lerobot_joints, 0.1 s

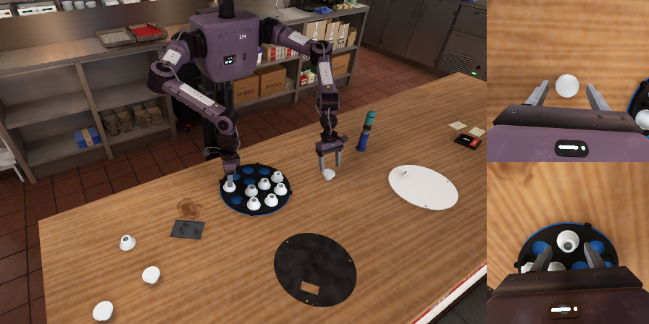R joints 89 42 -112 82 -68 3 62, 528 -260 68, -1 0 -100, -94 35 1, 63. L joints 84 21 -109 57 -52 -4 -58, 683 159 67, 34 -4 -94, -10 -99 0, 74. Torso joints 732. Base. Camera 1357 -681 928, -66 39 -64, 51 86 0
{"right_j1.pos": 89.4, "right_j2.pos": 41.5, "right_j3.pos": -112.3, "right_j4.pos": 81.9, "right_j5.pos": -67.6, "right_j6.pos": 2.9, "right_j7.pos": 61.6, "right_grip.pos": 57, "left_j1.pos": 83.9, "left_j2.pos": 20.8, "left_j3.pos": -108.9, "left_j4.pos": 56.5, "left_j5.pos": -52.1, "left_j6.pos": -4.2, "left_j7.pos": -57.7, "left_grip.pos": 67, "t1.pos": 732.2, "forward.pos": 0.0, "left.pos": 0.0, "turn_left.pos": 0.0}

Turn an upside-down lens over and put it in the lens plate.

{"right_j1.pos": 90.2, "right_j2.pos": 41.8, "right_j3.pos": -111.9, "right_j4.pos": 82.4, "right_j5.pos": -68.7, "right_j6.pos": 3.2, "right_j7.pos": 61.7, "right_grip.pos": 57, "left_j1.pos": 83.9, "left_j2.pos": 20.8, "left_j3.pos": -108.9, "left_j4.pos": 56.5, "left_j5.pos": -52.0, "left_j6.pos": -4.2, "left_j7.pos": -57.7, "left_grip.pos": 67, "t1.pos": 732.2, "forward.pos": 0.0, "left.pos": 0.0, "turn_left.pos": 0.0}
